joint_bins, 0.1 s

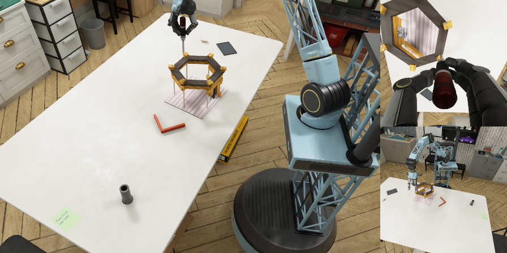R joints 58 40 34 76 -22 68 -7, 683 -475 357, 5 -1 -100, 96 -28 5, 14, tips 0 -23 174, 30 11 176, 0 14 177, -30 95 176. Torso joints 505. Base. Camera 464 934 1154, 9 -67 -73, -99 -13 0

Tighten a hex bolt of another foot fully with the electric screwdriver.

124 126 128 130 129 127 133 1 128 128 128 128 128 128 128 128 128 128 128 128 128 128 128 128
